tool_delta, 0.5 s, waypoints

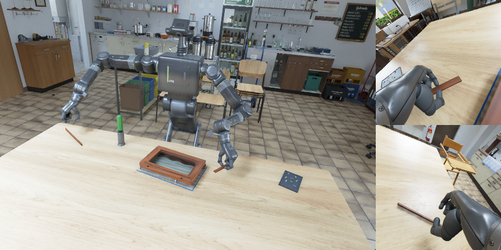R -676 674 1262, 13 98 -13, -71 0 -71, 13, tips 18 27 106, 17 67 108, 6 44 74, -10 40 66, -22 39 59. L 239 720 949, -17 98 -12, -62 -1 79, 4, tips 18 -34 106, 18 -60 107, 7 -45 63, -10 -43 56, -22 -42 51. Base. Camera 779, 3 45 89, 100 -7 0

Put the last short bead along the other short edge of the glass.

R500500501500500500501t500500500i500500500m500500500r500500500l500500499 L595564504509503459496t501492497i501507497m500500500r500500500l500500500 B500500500
